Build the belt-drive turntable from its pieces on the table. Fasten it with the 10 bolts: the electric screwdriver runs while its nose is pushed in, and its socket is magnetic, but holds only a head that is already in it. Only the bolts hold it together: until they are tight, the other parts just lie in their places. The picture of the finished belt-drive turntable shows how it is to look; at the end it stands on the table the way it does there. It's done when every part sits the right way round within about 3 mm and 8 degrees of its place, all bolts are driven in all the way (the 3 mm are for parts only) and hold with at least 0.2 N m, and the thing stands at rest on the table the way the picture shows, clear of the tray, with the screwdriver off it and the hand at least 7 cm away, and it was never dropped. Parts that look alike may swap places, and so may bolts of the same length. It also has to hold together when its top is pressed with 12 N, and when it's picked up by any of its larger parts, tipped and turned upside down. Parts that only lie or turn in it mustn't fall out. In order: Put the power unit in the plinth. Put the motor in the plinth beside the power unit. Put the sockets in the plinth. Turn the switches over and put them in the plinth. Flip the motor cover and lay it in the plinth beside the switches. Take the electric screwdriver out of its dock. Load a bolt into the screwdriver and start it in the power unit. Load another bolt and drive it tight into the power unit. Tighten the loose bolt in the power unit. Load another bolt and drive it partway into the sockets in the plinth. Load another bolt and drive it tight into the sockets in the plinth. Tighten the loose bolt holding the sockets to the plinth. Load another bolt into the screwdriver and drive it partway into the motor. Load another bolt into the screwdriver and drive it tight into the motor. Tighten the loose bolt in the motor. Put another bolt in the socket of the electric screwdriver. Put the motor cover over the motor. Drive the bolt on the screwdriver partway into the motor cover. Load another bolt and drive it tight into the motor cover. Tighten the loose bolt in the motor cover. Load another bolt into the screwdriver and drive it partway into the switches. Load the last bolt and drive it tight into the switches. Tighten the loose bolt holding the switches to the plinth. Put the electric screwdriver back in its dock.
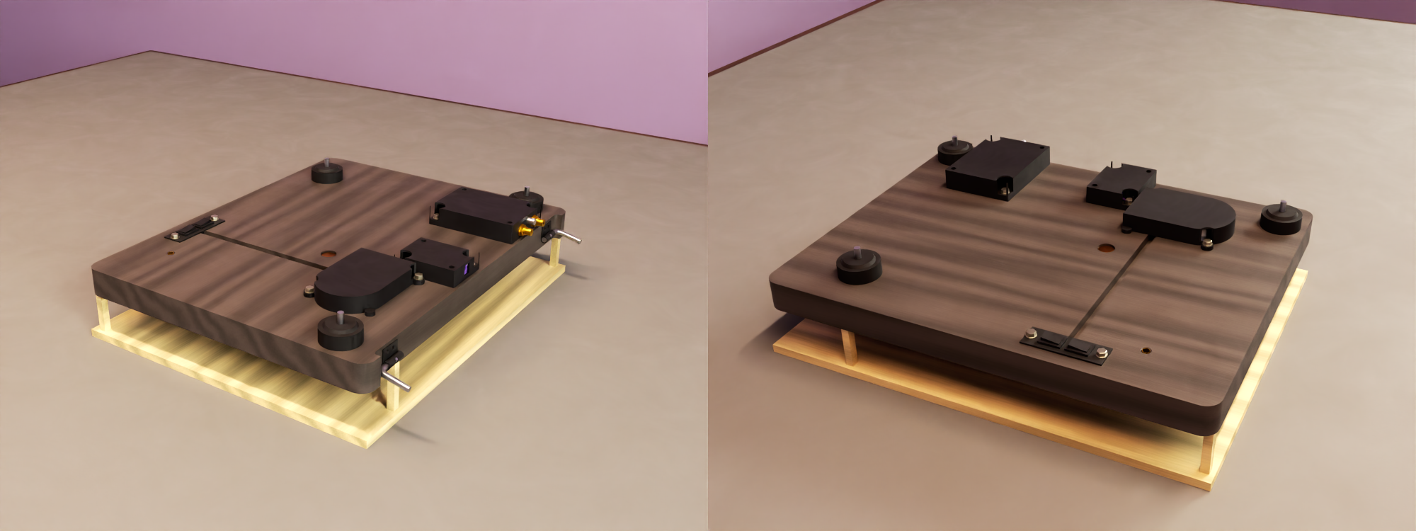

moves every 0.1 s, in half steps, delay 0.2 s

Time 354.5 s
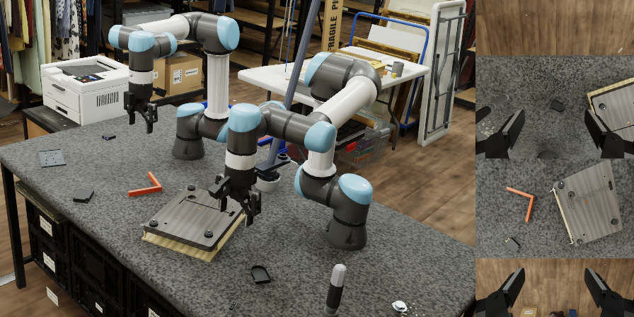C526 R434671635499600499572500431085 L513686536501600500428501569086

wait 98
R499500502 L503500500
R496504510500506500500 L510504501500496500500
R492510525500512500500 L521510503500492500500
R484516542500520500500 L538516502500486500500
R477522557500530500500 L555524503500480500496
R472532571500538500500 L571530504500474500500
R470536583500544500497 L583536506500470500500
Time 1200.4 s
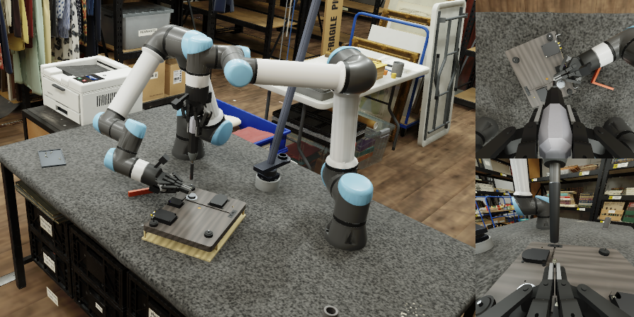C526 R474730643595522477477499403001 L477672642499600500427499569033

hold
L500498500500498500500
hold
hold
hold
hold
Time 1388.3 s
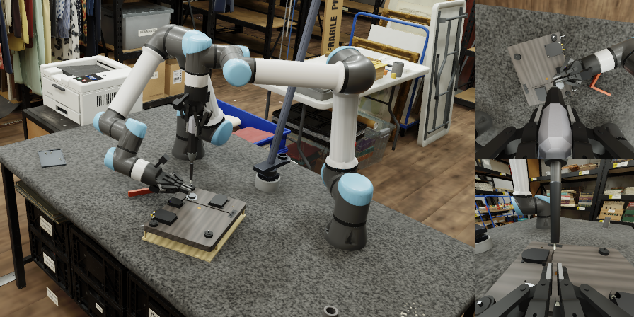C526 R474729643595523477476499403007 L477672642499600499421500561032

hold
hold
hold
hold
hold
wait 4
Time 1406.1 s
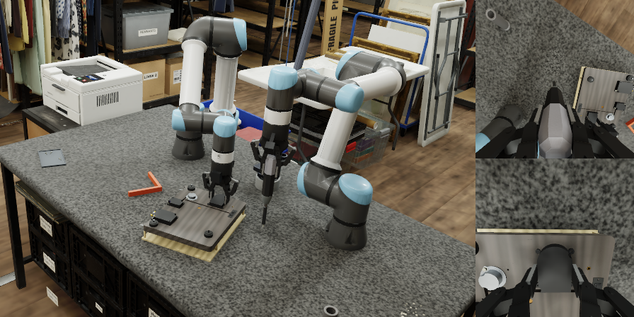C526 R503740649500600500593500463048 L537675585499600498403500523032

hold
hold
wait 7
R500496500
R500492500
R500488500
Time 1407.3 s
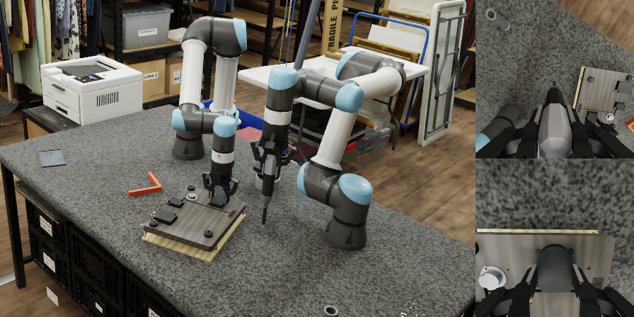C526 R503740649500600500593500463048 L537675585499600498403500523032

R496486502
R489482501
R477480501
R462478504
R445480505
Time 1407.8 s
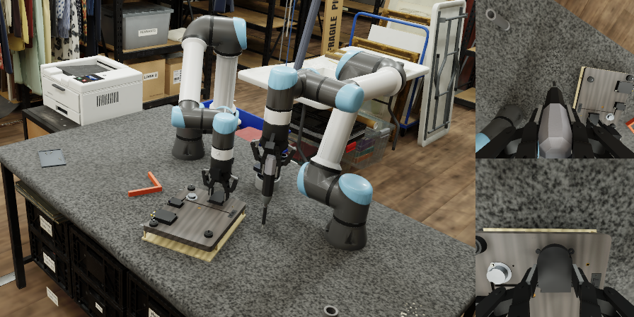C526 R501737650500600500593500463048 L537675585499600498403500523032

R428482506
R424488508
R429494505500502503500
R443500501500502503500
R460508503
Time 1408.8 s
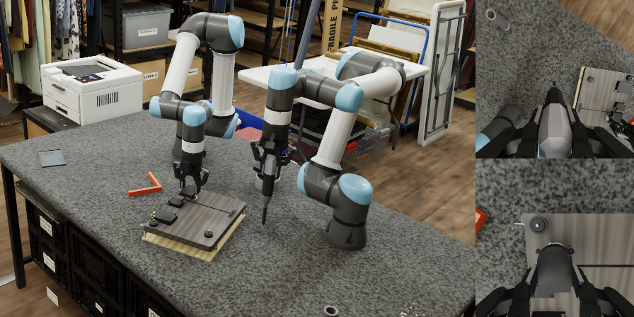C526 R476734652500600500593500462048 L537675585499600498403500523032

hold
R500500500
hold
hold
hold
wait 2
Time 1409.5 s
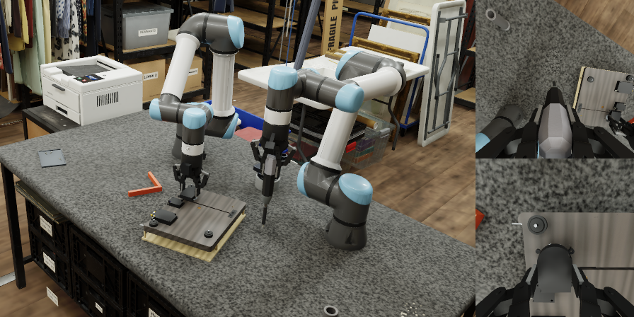C526 R476736651499600500593500462048 L537675585499600498403500523032

hold
hold
hold
hold
hold
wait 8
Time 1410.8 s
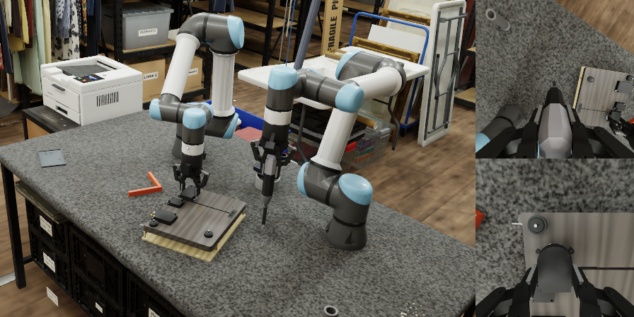C526 R476736651499600500593500462048 L537675585499600498403500523032

hold
hold
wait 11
R501502498
R501504498
R501506498
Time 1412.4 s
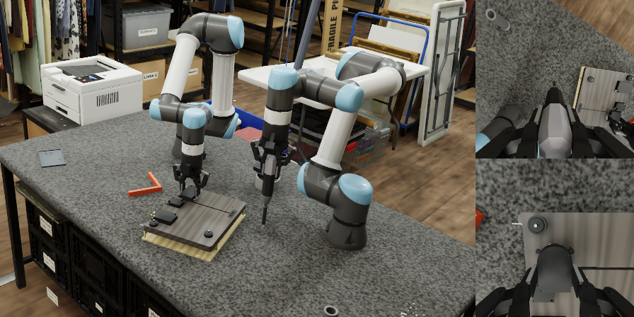C526 R476736651499600500593500462048 L537675585499600498403500523032

R501508498
R501508498
R501508498
R501508498
R500508500
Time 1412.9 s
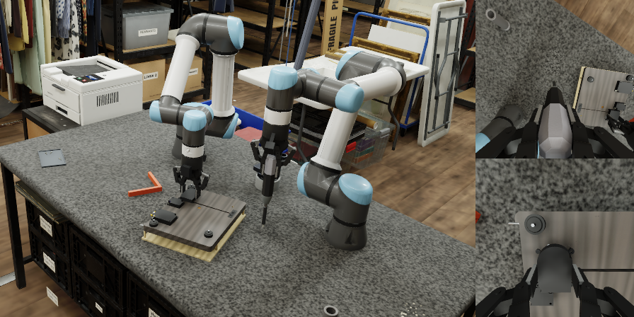C526 R476738651499600500593500462048 L537675585499600498403500523032

R500508500
R500508500
R500506500
R500500500
hold
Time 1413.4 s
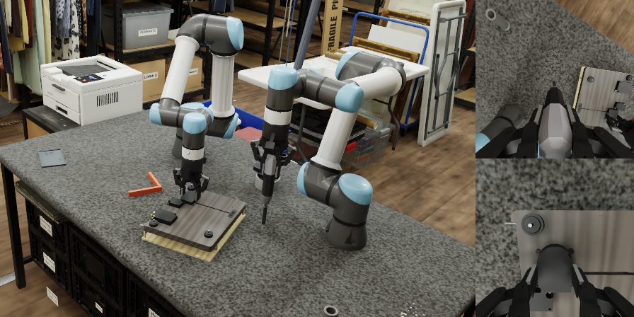C526 R476740651500600500593500462048 L537675585499600498403500523032

hold
hold
hold
hold
hold
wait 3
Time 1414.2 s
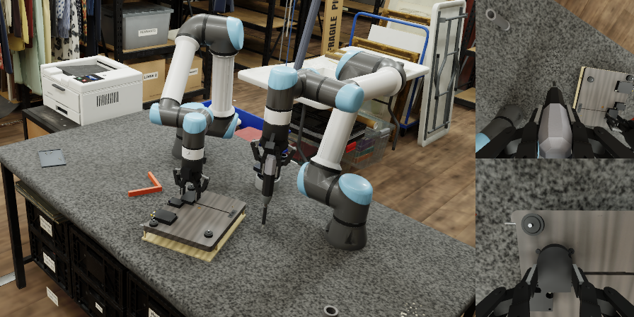C526 R476740651499600500593500462048 L537675585499600498403500523032

hold
hold
hold
hold
hold
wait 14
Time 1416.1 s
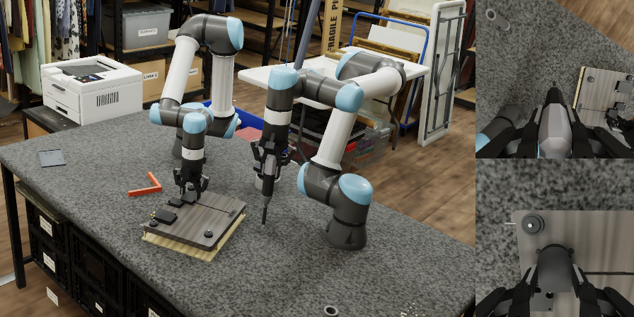C526 R476740651499600500593500462048 L537675585499600498403500523032

hold
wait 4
R500500500500500500515
R498500499500500500507
hold
R500500500
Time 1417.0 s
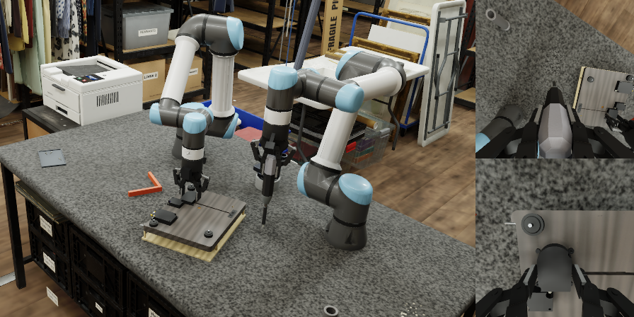C526 R476740651499600500593500462064 L537675585499600498403500523032

hold
hold
hold
hold
hold
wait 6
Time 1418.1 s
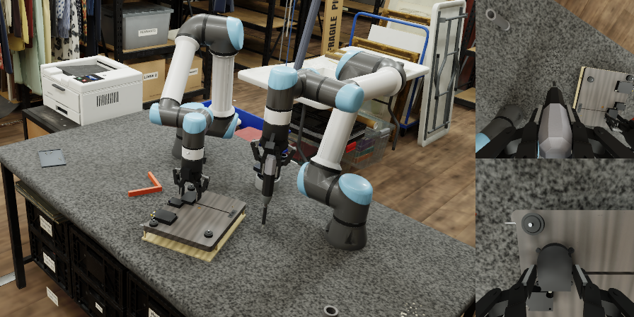C526 R476740651499600500593500462056 L537675585499600498403500523032

hold
hold
hold
hold
hold
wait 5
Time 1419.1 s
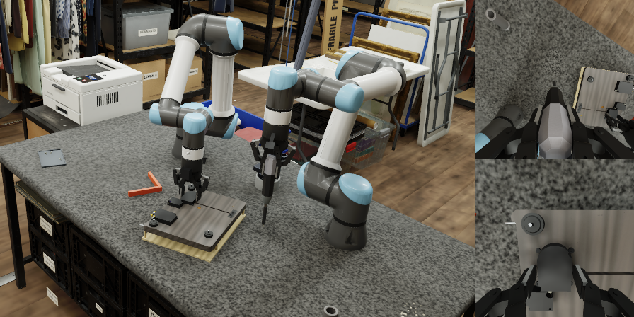C526 R476740651499600500593500462056 L537675585499600498403500523032

hold
hold
hold
hold
hold
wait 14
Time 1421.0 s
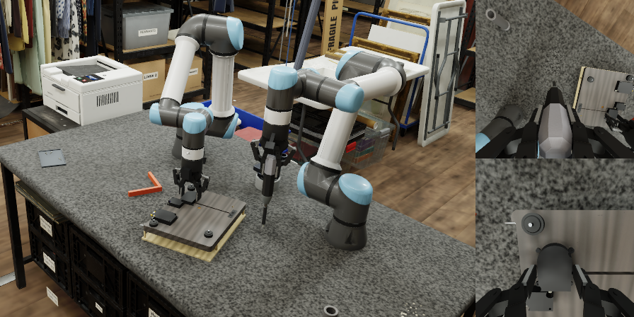C526 R476740651499600500593500462056 L537675585499600498403500523032

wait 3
R500498500 L496498505
R500494500 L491500513
R500488500 L482502527
R499482502 L469506542
R496476505500500500503 L455510557
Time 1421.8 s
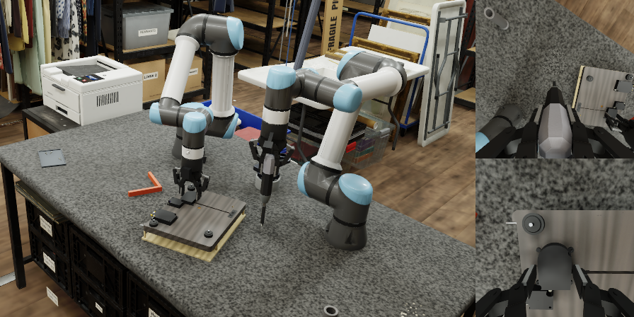C526 R476739651499600500593500462056 L536675587499600498403500523032

R491476508500500500503 L448510569
R478478513500498500494 L445510577
R460482521 L442512582
R445492532500498500494 L440514580
R430500543500496500500 L439512582
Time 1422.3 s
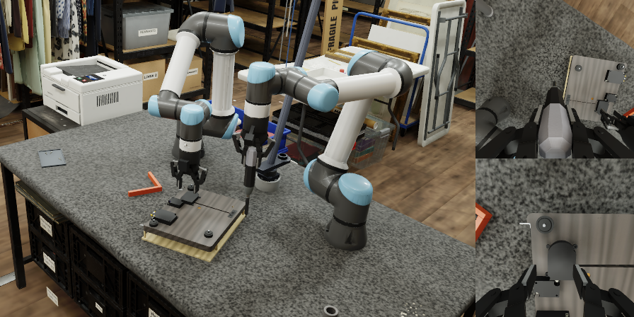C526 R472733653499600499593500463052 L523678605500600498403501523032

R421504548 L439512582
R417508549500496500500 L437512583
R415510551502496501495 L436512585
R415508551502496501500 L437512583
R415508551502496501500 L439510582
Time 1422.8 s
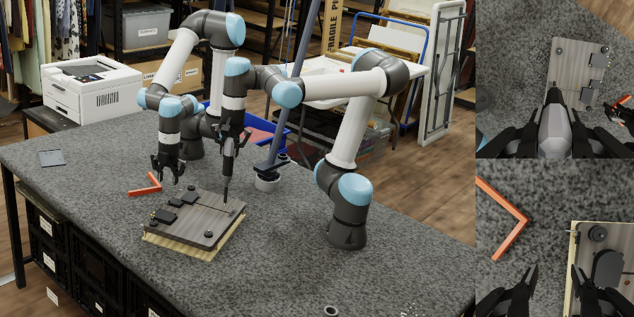C526 R455733664500600499594499466050 L507682625500600497403500523032

R413508551502496501500 L439510582
R410508551502496501495 L445510577
R413508551502496501500 L453510565
R415508551500496503500 L462508549
R417506549500496503497 L474506533
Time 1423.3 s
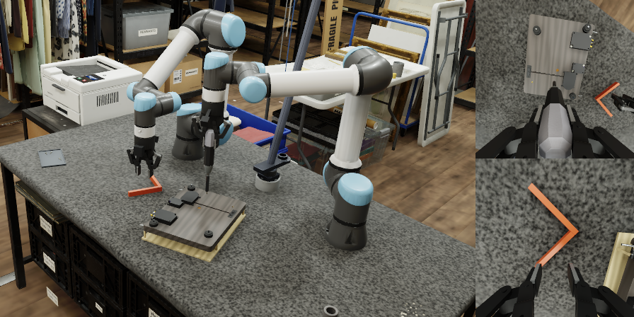C526 R428736679500600499595500470040 L490686650500600497403500523032

R417506549502496501495 L486502519
R417510549502496501500 L493500508
R418512551502496501497
R420512549502496501500
R417510546502496501500
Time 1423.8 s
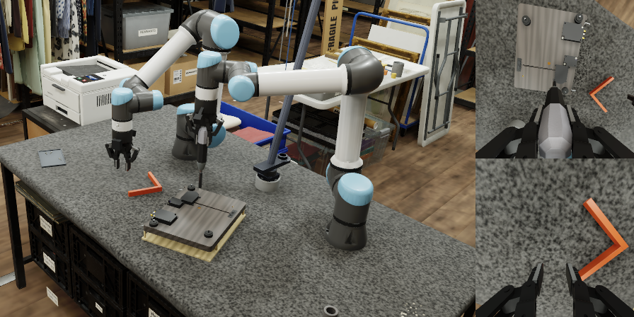C526 R405738693500600499597500474032 L484688656499600498403499524032

R415508545500496503500 L500498500
R414508547500496503495
R414508549502496501500
R415508551502496501500
R416508554502496501500
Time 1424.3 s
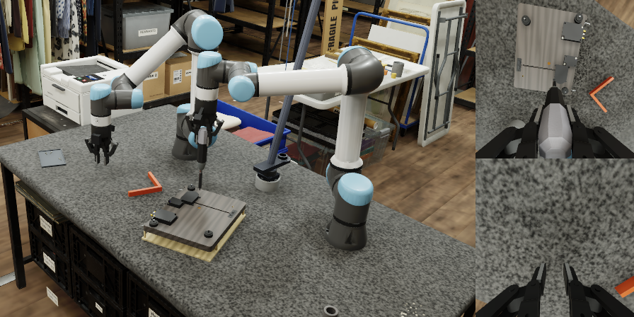C526 R385741705499600499597500478027 L485688656499600498403499523032

R415508551502496501495
R414510549502496501500
R414508549500496503500
R415506551500496503497
R417504552502496501495
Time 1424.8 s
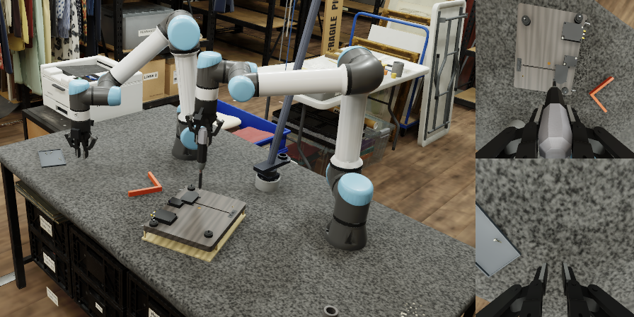C526 R359743721500600500598500482022 L485688656499600498403499524032

R416506554502496501500
R415508551500496500497
R418506548499496502500
R424506545500496503500
R436506537
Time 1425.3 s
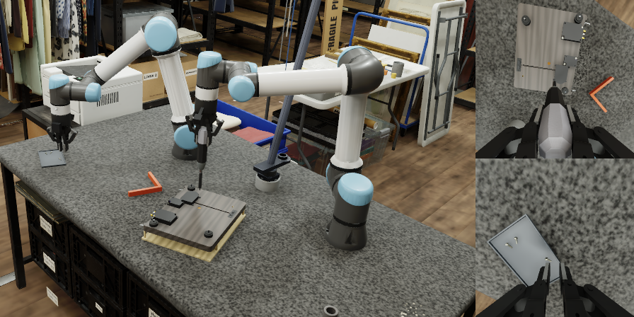C526 R335745735500600500599500486014 L485688656499600498403499524032

R450508530502498501500
R466504521
R482502511499500502503
hold
R499500502502500501497
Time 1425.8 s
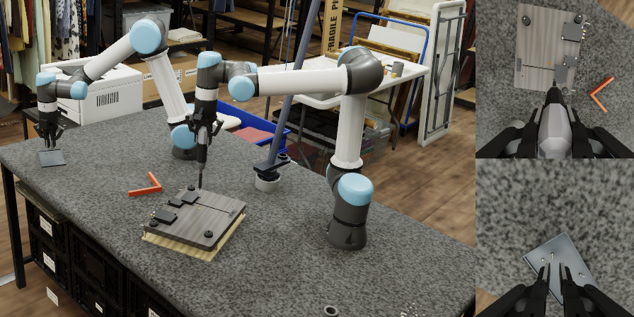C526 R321746744499600500599501488014 L485688656499600498403499524032

hold
hold
hold
hold
hold
hold
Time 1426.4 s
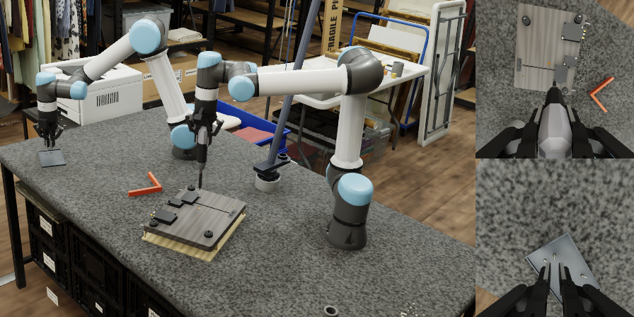C526 R321746744499600500599501488012 L485688656499600498403499523032

hold
hold
hold
hold
hold
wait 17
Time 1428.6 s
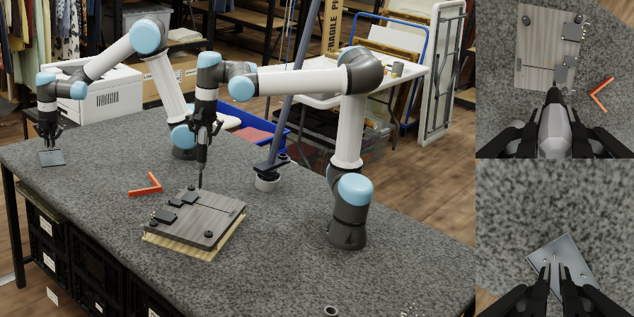C526 R321746744499600500599501488012 L485688656499600498403499523032

hold
hold
hold
hold
hold
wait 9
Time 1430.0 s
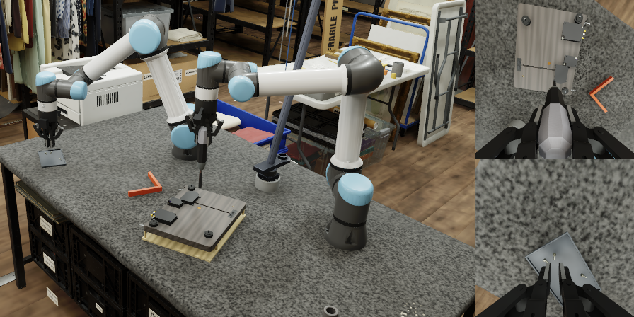C526 R321746744499600500599501488012 L485688656499600498403499523032

hold
hold
hold
hold
hold
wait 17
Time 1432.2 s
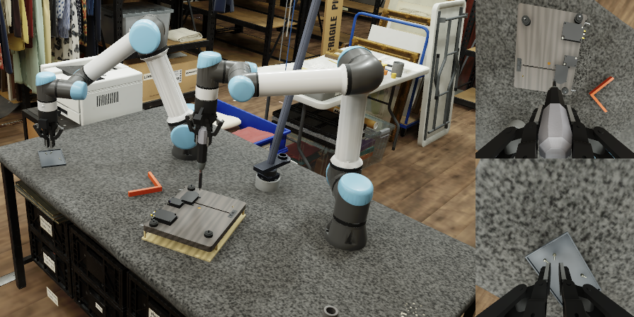C526 R321746744499600500599501488012 L485688656499600498403499523032

hold
hold
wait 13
R500504500 L500502500
R500512503500498500500 L500510500
R501520508500496500500 L502516501
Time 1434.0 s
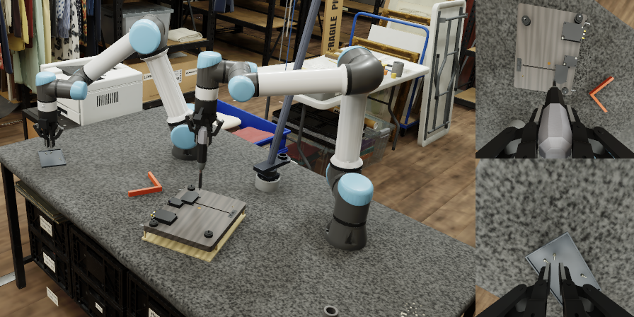C526 R321746744499600500599501488012 L485688656499600498403499523032

R502528513500496500500 L502520501
R502528513500496500500 L500516500
R501522511500496500500 L501510498
R499514507 L501504498
R500510503
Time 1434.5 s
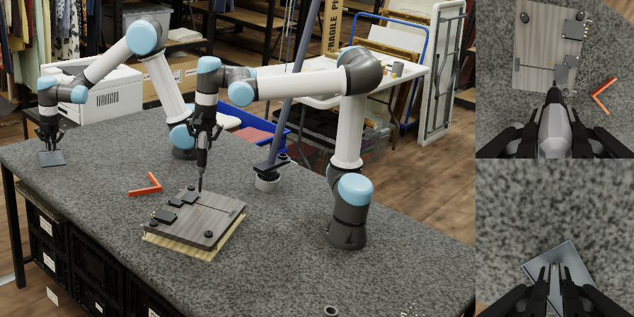C526 R321751746499600500600501491012 L485692657499600498403499523032

R500506500 L500500500
R498504499 L500502500
R498504499 L500502500
R500504500 L500500500
L500500500
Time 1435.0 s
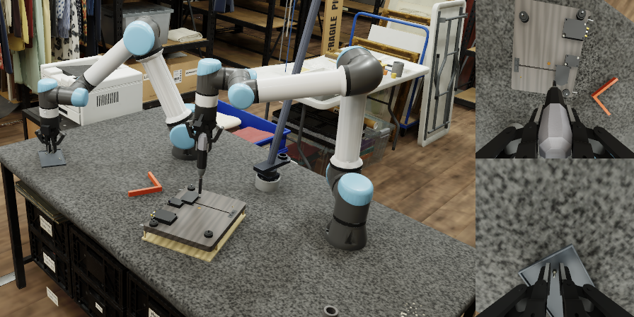C526 R321754747499600500600501492012 L485694656499600498403499524032

L500502500
R501504498500500500494
hold
hold
hold
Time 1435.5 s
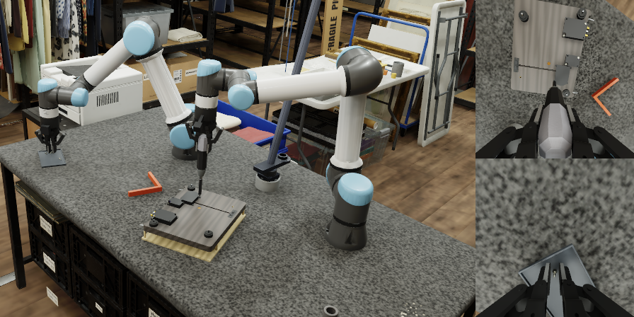C526 R321754747499600500600501492012 L485694656499600498403499523032

R502502501
R502500504500500500497
R505496507
R508496509
R508498512
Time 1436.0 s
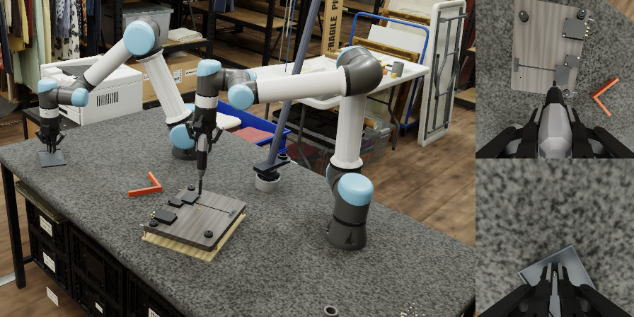C526 R321754747499600500600501492006 L485694656499600498403499524032

R509502514
R508502512
R508506507
R505506504
R503508503
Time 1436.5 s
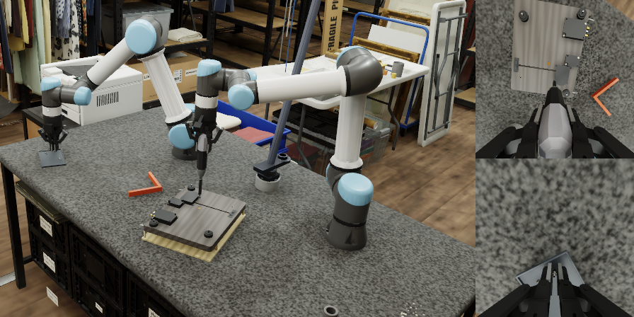C526 R323753750498600500600502492006 L485694656499600498403499523032

R502508504500500497504
hold
R500510503500500500500
hold
hold
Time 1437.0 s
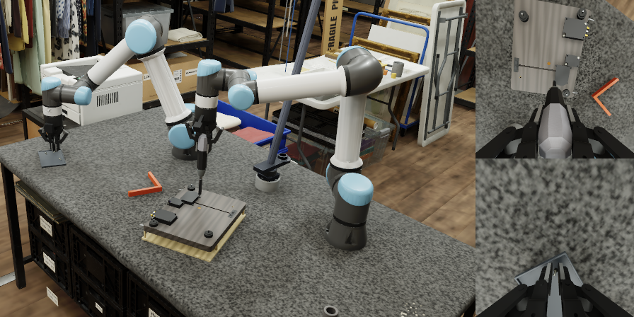C526 R323753750499600500600501493010 L485694656499600498403499524032

hold
hold
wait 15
L498498499
L500498497
L501498498
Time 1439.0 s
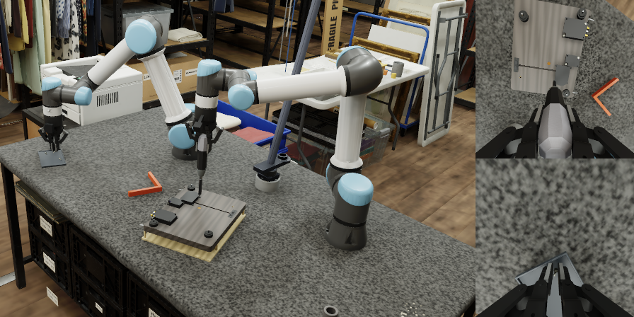C526 R323753750498600500600502493010 L485694656499600498403499523032

hold
L502498501
hold
L500498503
hold
